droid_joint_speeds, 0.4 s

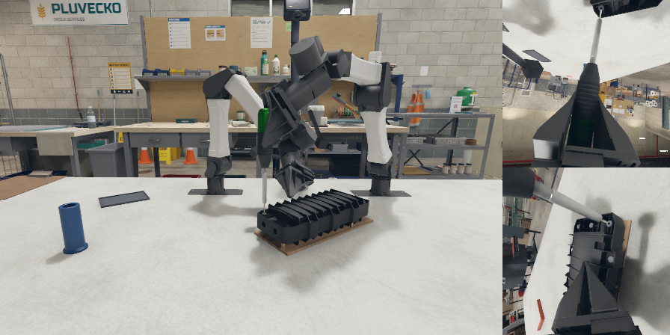R joints 61 1 135 5 128 -89, 354 -63 93, 78 13 -61, -39 -67 -63, 3. L joints 45 28 60 43 62 -24, 391 -127 229, 14 -81 -57, 99 15 3, 35. Camera 1019 -143 312, -97 -3 -22, -3 100 0

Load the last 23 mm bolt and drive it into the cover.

[0.00, 0.00, 0.00, 0.00, 0.00, 0.00, 0.96, 0.00, 0.00, 0.00, 0.00, 0.00, 0.00, 0.67]
